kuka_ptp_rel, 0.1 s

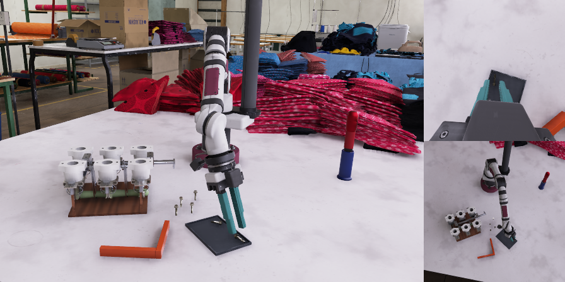R joints -23 55 79 13 46 -76, 459 265 38, 5 32 -95, 93 -37 -8, 22. Camera 1215 547 495, -87 -40 -30, -43 90 3

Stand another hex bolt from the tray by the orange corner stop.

PTP_REL {A1 0.01, A2 0.38, A3 -0.05, A4 0.28, A5 -0.35, A6 -0.14}
